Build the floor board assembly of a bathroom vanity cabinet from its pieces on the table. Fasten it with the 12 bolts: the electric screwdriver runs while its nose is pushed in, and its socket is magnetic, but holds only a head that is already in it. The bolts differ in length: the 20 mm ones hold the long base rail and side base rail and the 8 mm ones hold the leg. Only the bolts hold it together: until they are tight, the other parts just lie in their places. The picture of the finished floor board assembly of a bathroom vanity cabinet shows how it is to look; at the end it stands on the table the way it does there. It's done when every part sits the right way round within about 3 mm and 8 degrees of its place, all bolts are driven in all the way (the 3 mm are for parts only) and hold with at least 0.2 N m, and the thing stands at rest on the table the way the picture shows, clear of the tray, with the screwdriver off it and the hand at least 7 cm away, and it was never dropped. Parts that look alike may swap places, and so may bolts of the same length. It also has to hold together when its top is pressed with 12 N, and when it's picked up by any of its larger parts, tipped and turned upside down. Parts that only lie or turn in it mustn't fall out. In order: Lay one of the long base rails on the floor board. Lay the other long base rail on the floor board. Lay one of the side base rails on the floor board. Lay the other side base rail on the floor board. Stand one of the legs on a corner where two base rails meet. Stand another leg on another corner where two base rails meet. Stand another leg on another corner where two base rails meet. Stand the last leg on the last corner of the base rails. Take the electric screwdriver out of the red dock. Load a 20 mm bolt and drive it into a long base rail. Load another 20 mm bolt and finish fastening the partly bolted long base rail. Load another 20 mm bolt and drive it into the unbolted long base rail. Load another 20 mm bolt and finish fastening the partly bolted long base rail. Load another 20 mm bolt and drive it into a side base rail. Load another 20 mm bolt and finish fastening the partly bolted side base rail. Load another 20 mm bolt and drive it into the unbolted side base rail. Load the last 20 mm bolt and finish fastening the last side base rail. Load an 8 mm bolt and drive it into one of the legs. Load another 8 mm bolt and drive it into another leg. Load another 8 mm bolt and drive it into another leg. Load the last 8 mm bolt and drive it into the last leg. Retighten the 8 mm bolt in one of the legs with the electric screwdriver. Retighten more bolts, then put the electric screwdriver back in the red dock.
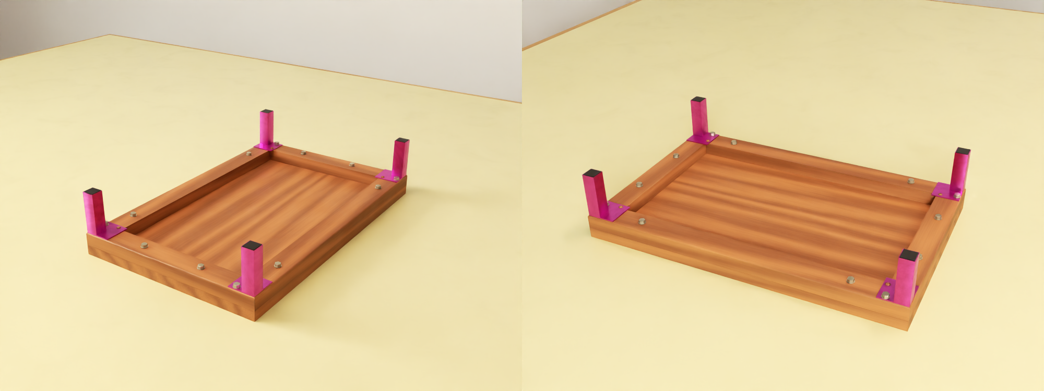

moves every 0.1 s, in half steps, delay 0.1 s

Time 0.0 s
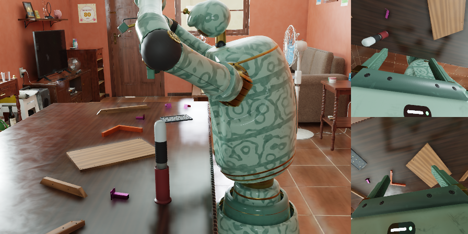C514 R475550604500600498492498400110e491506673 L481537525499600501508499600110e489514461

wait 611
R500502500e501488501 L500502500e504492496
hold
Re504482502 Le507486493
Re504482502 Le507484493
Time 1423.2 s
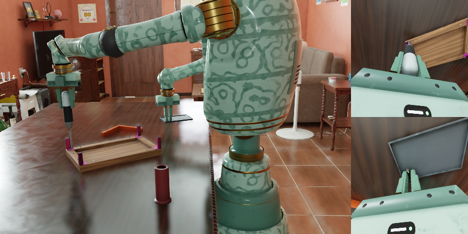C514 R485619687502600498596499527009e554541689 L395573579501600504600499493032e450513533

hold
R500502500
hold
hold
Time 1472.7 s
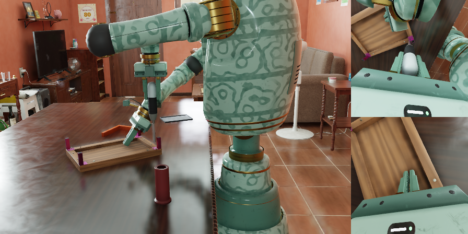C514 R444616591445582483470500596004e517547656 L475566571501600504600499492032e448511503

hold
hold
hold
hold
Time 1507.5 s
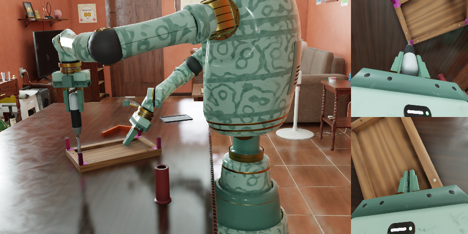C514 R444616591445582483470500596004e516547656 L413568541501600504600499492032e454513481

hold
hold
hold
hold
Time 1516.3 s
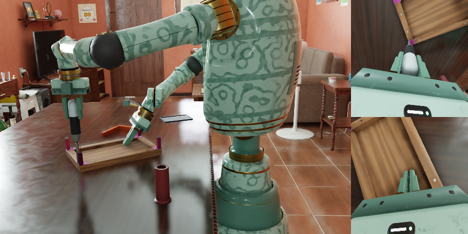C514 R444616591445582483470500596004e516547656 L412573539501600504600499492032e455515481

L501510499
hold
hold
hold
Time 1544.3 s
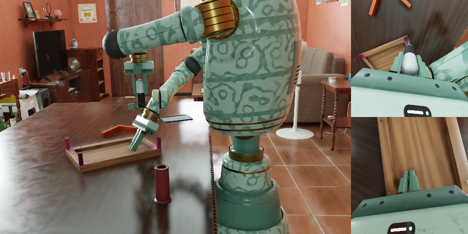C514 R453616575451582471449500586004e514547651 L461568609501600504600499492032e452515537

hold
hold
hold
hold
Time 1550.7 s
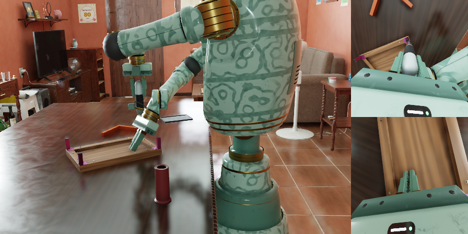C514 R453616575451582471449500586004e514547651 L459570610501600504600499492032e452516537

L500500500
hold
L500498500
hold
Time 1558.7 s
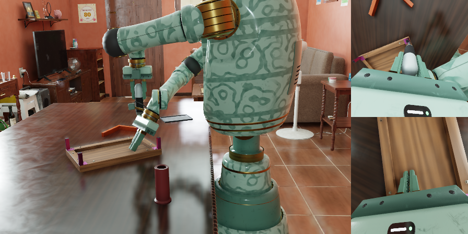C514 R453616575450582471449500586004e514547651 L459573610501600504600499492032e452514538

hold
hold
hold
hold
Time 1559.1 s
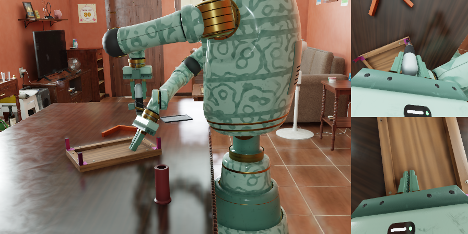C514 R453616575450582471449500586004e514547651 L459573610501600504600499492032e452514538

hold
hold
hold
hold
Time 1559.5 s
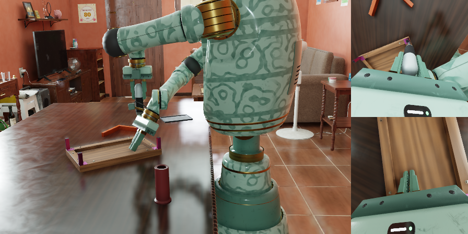C514 R453616575450582471449500586004e514547651 L459573610501600504600499492032e452514538

hold
hold
hold
hold
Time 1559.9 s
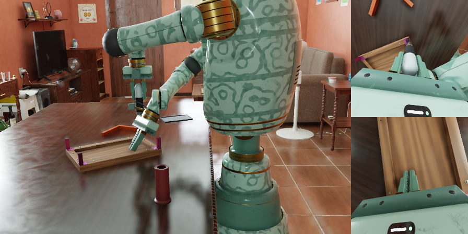C514 R453616575450582471449500586004e514547651 L459573610501600504600499492032e452514538

hold
hold
hold
hold
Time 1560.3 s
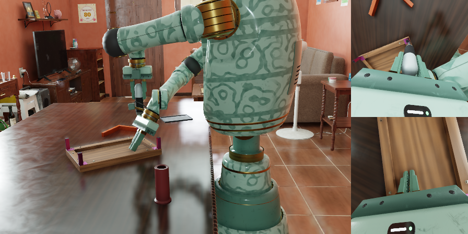C514 R453616575450582471449500586004e514547651 L459573610501600504600499492032e452514538

hold
hold
hold
hold
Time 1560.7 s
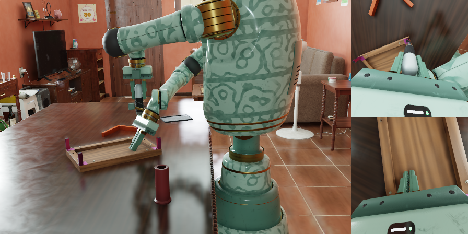C514 R453616575450582471449500586004e514547651 L459573610501600504600499492032e452514538

hold
hold
hold
hold
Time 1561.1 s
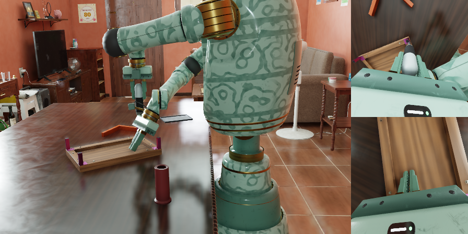C514 R453616575450582471449500586004e514547651 L459573610501600504600499492032e452514538

hold
hold
hold
hold
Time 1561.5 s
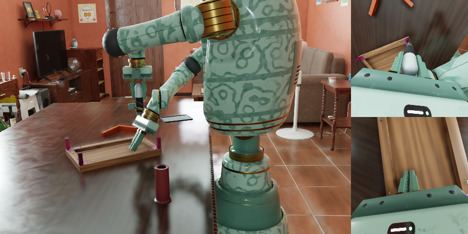C514 R453616575450582471449500586004e514547651 L459573610501600504600499492032e452514538

L501506499
L501472499
L499434499
L493422490
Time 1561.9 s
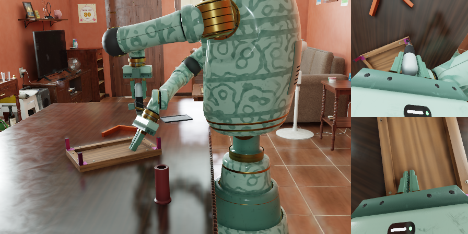C514 R453616575450582471449500586004e514547651 L459571610501600504600499492032e451512538

L488432475
L479456457
L469474439
L461486427
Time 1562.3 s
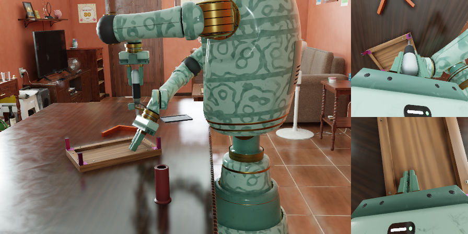C514 R453616575451582471449500586004e514547651 L456557604501600504600499492032e449503532

L457494420
L456498416
L457498415
L457498415
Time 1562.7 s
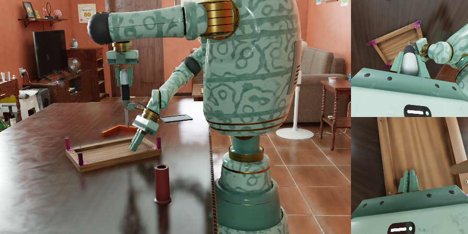C514 R453616575451582471449500586004e514547652 L447556588501600504600499492032e446502515

L457498415
L457498417
L458498416
L458498416
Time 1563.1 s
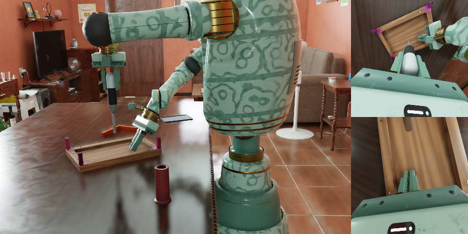C514 R453616575451582471449500586004e514547652 L437556569501600504600499492032e448503497

L458498419
L461500425
L465504429
L474514448
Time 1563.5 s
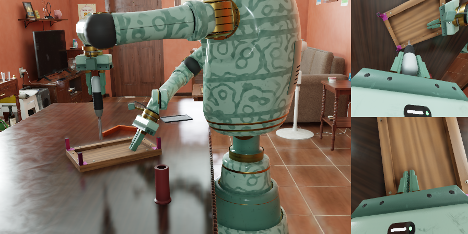C514 R453616575451582471449500586004e514547652 L428556552502600504600499492032e452503483

L483528470
L492536485
L497538494
L500530497
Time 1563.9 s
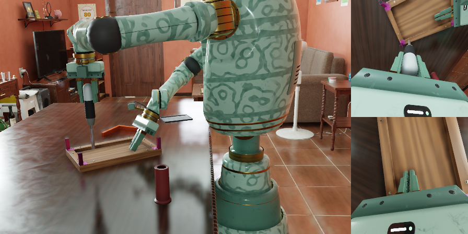C514 R453616575451582471449500586004e514547652 L424562544502600504600499492032e455506478

L500518500
L501506501
L501500501
hold
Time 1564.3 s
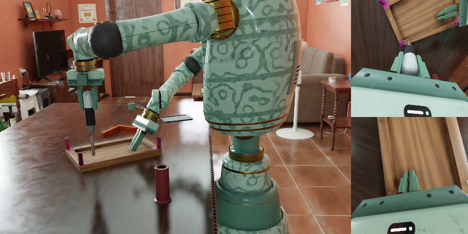C514 R453616575451582471449500586004e514547651 L424567543502600504600499492032e455509478

hold
hold
hold
hold
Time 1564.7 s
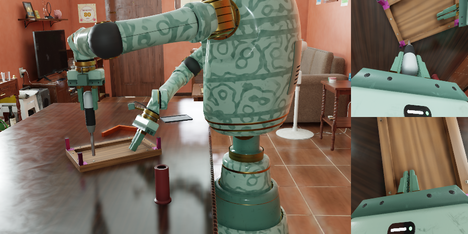C514 R453616575451582471449500586004e514547651 L424567543502600504600499492032e455509478

hold
hold
hold
hold
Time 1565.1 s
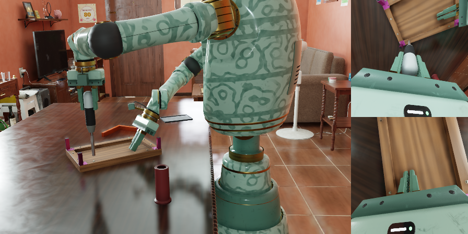C514 R453616575451582471449500586004e514547651 L424567543501600504600499492032e455509478

hold
hold
hold
hold
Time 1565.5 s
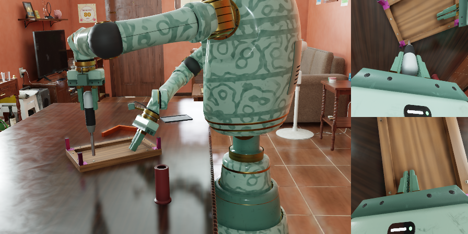C514 R453616575451582471449500586004e514547651 L424567543501600504600499492032e455509478

hold
hold
hold
hold
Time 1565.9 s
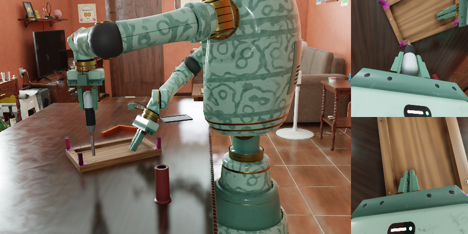C514 R453616575451582471449500586004e514547651 L424567543501600504600499492032e455509478

hold
hold
hold
hold
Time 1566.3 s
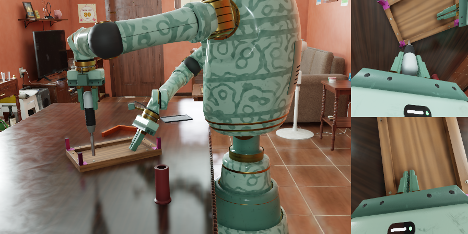C514 R453616575451582471449500586004e514547651 L424567543501600504600499492032e455509478

hold
hold
hold
hold
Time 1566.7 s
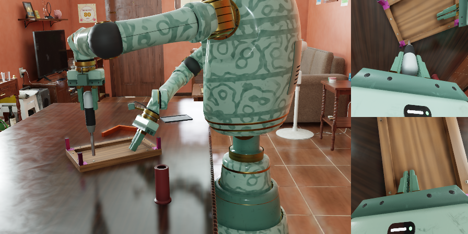C514 R453616575451582471449500586004e514547651 L424567543501600504600499492032e455509478

hold
hold
hold
hold
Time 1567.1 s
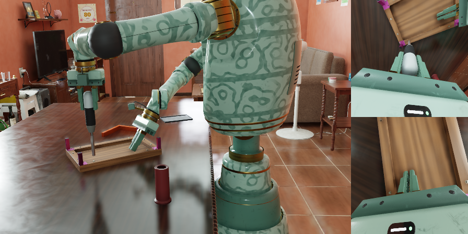C514 R453616575451582471449500586004e514547651 L424567543501600504600499492032e455509478

hold
hold
hold
hold
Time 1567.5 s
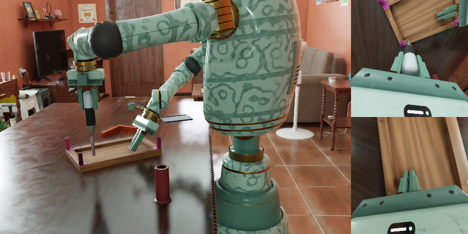C514 R453616575451582471449500586004e514547651 L424567543501600504600499492032e455509478

hold
hold
hold
hold
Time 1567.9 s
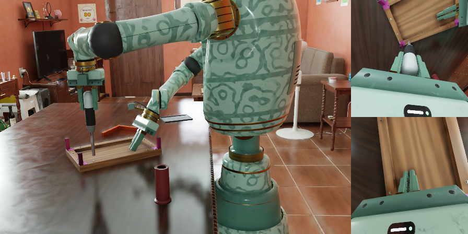C514 R453616575451582471449500586004e514547651 L424567543501600504600499492032e455509478

hold
hold
hold
hold
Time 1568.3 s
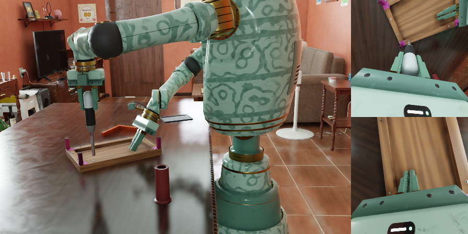C514 R453616575451582471449500586004e514547651 L424567543501600504600499492032e455509478

hold
hold
hold
hold
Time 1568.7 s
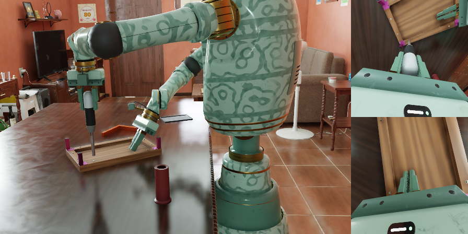C514 R453616575451582471449500586004e514547651 L424567543501600504600499492032e455509478

hold
hold
hold
hold
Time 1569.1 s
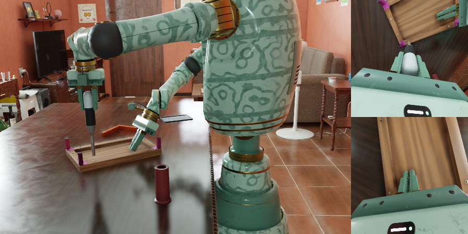C514 R453616575451582471449500586004e514547651 L424567543501600504600499492032e455509478

hold
hold
hold
hold
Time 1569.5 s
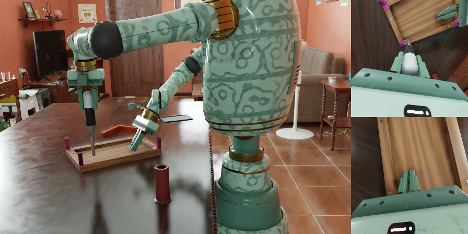C514 R453616575451582471449500586004e514547651 L424567543501600504600499492032e455509478

hold
hold
hold
hold
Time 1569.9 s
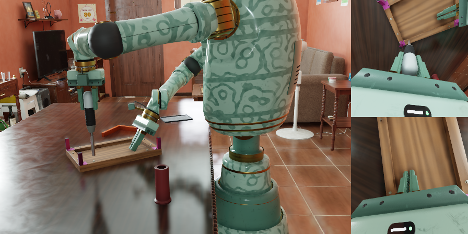C514 R453616575451582471449500586004e514547651 L424567543501600504600499492032e455509478

hold
hold
hold
hold
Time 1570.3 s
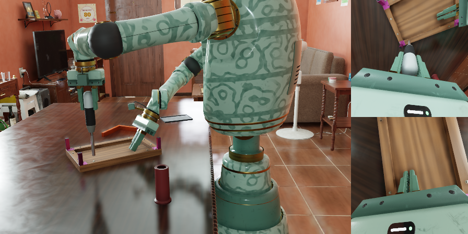C514 R453616575451582471449500586004e514547651 L424567543501600504600499492032e455509478

hold
hold
hold
hold
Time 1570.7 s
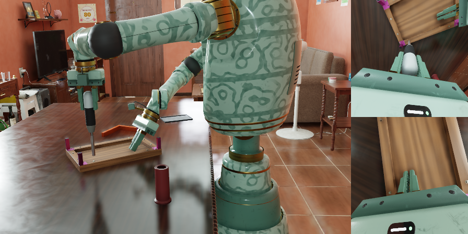C514 R453616575451582471449500586004e514547651 L424567543501600504600499492032e455509478

hold
hold
hold
hold
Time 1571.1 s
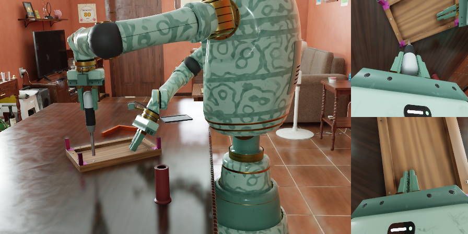C514 R453616575451582471449500586004e514547651 L424567543501600504600499492032e455509478

hold
hold
hold
hold
